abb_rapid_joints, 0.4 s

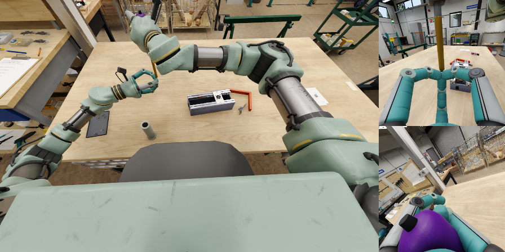R joints 84 8 -83 106 24 -80 -102, 608 156 372, 86 50 -3, 19 -39 -90, 10, tips 0 -1 137, -14 -8 56, 18 -12 84. L joints 33 47 -40 101 -54 36 -150, 545 114 191, 41 -91 2, -82 -36 45, 0, tips 0 8 131, 6 -4 131, -7 -4 131. Torso joints 315. Base. Camera 92 -1 572, 49 -3 -87, -5 -100 0
T_ROB_R: MoveAbsJ [84.4,8.5,-82.8,106.5,24.3,-80.2,-102.2], vmax, fine, tool0;
T_ROB_R: g_MoveTo 9.9;
T_ROB_R: Set_thumb [0.0,-1.0,136.9];
T_ROB_R: Set_index [-13.6,-8.1,56.4];
T_ROB_R: Set_middle [18.3,-12.3,84.0];
T_ROB_L: MoveAbsJ [33.3,46.7,-40.5,100.9,-54.2,36.2,-149.9], vmax, fine, tool0;
T_ROB_L: g_MoveTo 0.0;
T_ROB_L: Set_thumb [0.0,8.0,131.2];
T_ROB_L: Set_index [6.4,-4.3,131.3];
T_ROB_L: Set_middle [-6.8,-3.9,130.9];
Set_torso [314.7];
Set_base [0.0,0.0,0.0];

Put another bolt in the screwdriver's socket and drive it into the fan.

T_ROB_R: MoveAbsJ [84.0,8.6,-83.2,105.9,23.7,-79.4,-102.4], vmax, fine, tool0;
T_ROB_R: g_MoveTo 0.0;
T_ROB_R: Set_thumb [0.0,2.0,134.8];
T_ROB_R: Set_index [13.9,12.4,19.4];
T_ROB_R: Set_middle [-21.0,0.5,21.7];
T_ROB_L: MoveAbsJ [33.3,46.7,-40.4,101.0,-54.2,36.2,-149.9], vmax, fine, tool0;
T_ROB_L: g_MoveTo 0.1;
T_ROB_L: Set_thumb [0.0,6.6,130.8];
T_ROB_L: Set_index [4.2,-2.2,129.6];
T_ROB_L: Set_middle [-4.2,-2.6,129.4];
Set_base [0.1,-0.2,0.0];
